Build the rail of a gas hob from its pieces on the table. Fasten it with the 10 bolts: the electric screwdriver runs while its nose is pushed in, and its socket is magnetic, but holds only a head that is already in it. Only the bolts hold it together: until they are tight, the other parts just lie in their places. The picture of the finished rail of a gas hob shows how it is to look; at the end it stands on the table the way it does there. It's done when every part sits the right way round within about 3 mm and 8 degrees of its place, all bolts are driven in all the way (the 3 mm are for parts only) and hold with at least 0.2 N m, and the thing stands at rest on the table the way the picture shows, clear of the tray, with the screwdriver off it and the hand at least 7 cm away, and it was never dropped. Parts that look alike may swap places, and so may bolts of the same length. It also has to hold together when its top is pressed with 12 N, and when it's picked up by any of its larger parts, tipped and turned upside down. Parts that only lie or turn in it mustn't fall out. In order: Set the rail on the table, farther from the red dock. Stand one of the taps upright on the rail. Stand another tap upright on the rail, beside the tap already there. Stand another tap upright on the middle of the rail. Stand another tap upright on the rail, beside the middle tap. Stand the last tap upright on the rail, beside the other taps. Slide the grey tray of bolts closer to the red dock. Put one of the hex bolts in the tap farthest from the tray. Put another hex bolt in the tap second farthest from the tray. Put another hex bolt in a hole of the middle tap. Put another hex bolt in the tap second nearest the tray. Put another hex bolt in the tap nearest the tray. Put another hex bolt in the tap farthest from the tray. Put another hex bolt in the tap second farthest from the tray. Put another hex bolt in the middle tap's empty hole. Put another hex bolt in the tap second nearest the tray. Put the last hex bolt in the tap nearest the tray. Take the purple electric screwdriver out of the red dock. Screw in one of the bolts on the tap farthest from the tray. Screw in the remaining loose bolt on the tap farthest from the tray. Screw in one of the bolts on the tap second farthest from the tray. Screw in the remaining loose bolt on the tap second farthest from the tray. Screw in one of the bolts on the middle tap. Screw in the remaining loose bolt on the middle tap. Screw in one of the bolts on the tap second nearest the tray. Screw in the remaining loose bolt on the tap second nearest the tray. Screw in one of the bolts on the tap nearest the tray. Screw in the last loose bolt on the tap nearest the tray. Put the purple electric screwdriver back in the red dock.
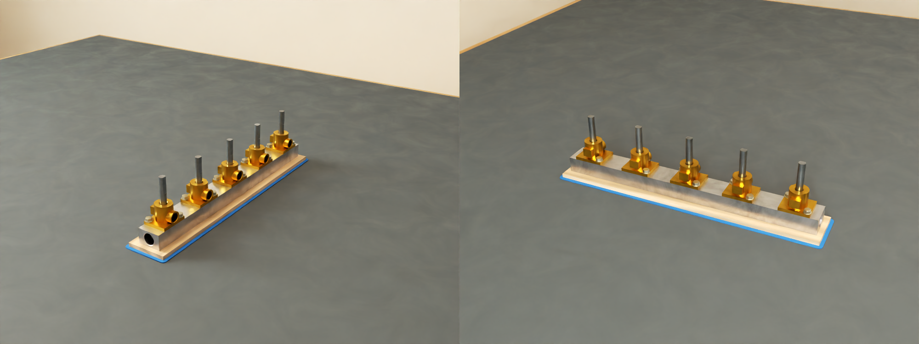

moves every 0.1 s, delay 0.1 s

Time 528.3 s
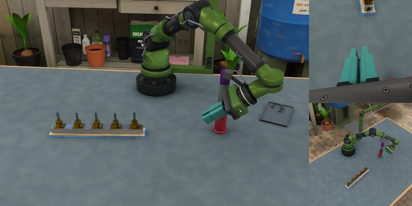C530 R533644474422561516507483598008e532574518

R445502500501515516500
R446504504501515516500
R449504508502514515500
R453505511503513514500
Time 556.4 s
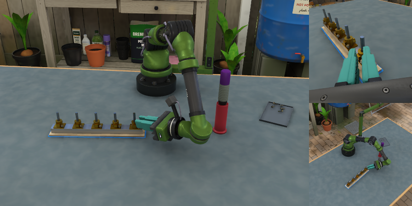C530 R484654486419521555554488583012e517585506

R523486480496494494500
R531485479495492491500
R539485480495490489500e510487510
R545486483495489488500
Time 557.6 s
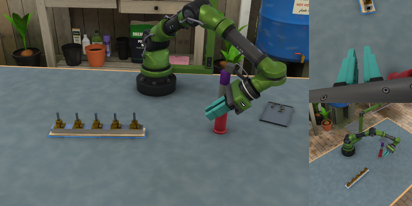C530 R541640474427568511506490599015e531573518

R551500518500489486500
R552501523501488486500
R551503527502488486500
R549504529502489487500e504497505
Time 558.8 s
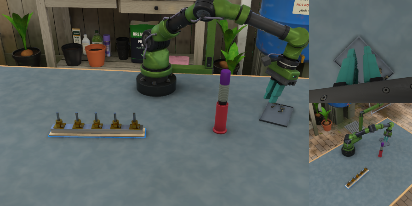C530 R599650513476597499451489587015e539570526

R517524533506492491500
R512521527505494494500
R507517520503496496500
R503512513
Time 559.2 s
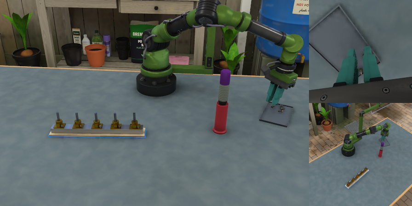C530 R606660527487599504441489580015e541574524

R501506506
R500503502
hold
R500500500
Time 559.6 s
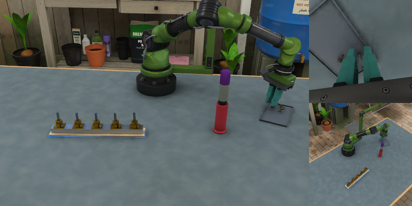C530 R606663529488599505440489579015e541576523

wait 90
R500501500
R500503500500499500500
R501505499
R501508499500499500500
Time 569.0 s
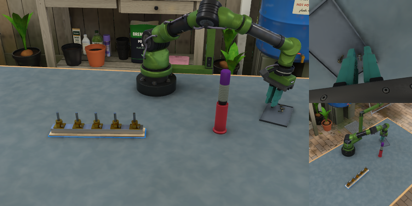C530 R606663529488599505439489579015e541576523

R500509499
R500507500
R500504499
hold
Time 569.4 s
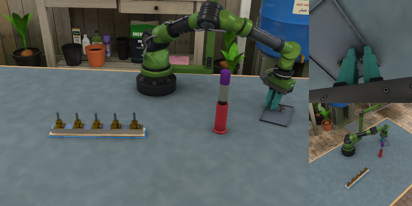C530 R607666529488599505439489578015e542578523

hold
R500500500500500499485
hold
hold
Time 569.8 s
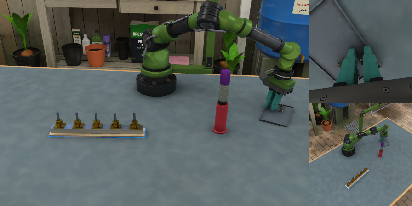C530 R607667528489599505439490578015e542578522

hold
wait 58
R500499500
R500496500
R499492499500501500500
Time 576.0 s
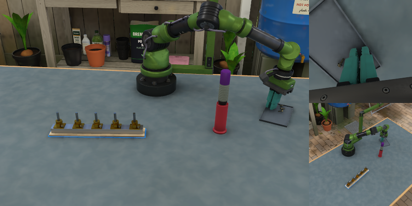C530 R607666528489599505439490578008e542578522

R498487497500503500500
R495480495500506501500
R493473491500511501500e487487500
R488467487500517501500
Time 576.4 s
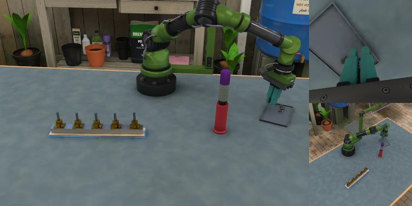C530 R605659527489599505444489582008e540574523

R480463484500522501500
R474461484500526501500
R471462484500529501500
R467464485501529502500
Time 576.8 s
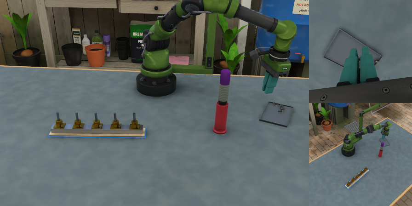C530 R596643520491599509476489596008e529565524

R463467487501529502500e464476510
R460470488502530502500
R458474489503530501500
R456476490503530501500
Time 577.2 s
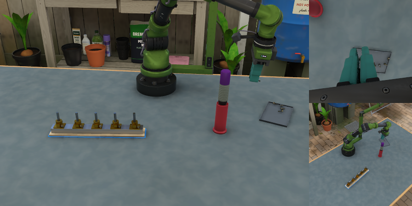C530 R580629515494599514520487597008e514554529

R454476492504530501500
R453477494505529501500
R452481494505529501500
R450486494505529500500
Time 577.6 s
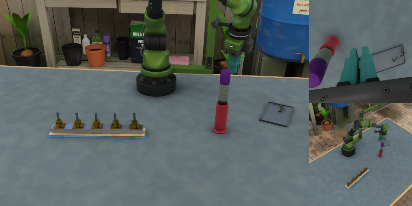C530 R560619511502598521560482578008e500544542

R449488493506530499500
R450490493507530499500
R450492496507529498500
R450494498507529497500
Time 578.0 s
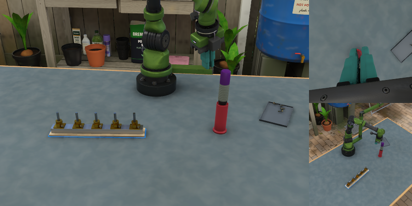C530 R539615509514595526587476542008e496539558

R449496498507529496500
R448498498507529495500
R447499497507529495500
R448501497506529494500
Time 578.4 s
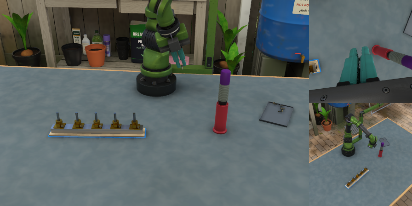C530 R516613508533591525594467499008e498537567

R450503498506529493500
R450506499506529492500
R450507500506529491500
R450508500506529490500
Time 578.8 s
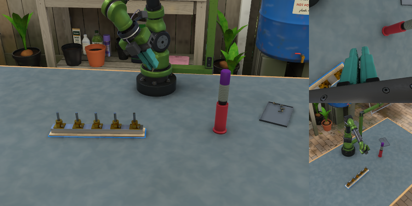C530 R495615507552584515580458456008e492538566

R451507498505528489500
R451508497505527488500e472508488
R450510496505527488500
R450512497506527487500e467514485
